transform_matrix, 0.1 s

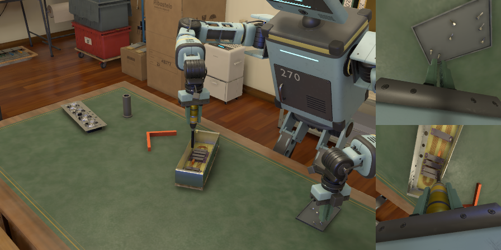R 540 -192 173, 1 2 -100, 89 -45 0, 32. L 521 381 41, 0 0 -100, -88 48 0, 7. Base. Camera 1550 775 918, -62 -62 -48, -71 70 2
right matrix: 0.455 0.891 0.012 0.540 0.890 -0.455 0.025 -0.192 0.027 0.000 -1.000 0.173; gripper: 0.032
left matrix: -0.478 -0.878 -0.003 0.521 -0.878 0.478 -0.001 0.381 0.003 0.002 -1.000 0.041; gripper: 0.007
base: 0.000 0.000 0.000

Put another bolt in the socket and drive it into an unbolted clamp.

right matrix: 0.455 0.891 0.013 0.539 0.890 -0.455 0.025 -0.194 0.028 0.000 -1.000 0.158; gripper: 0.000
left matrix: -0.478 -0.878 -0.004 0.521 -0.878 0.478 -0.001 0.381 0.003 0.003 -1.000 0.041; gripper: 0.009
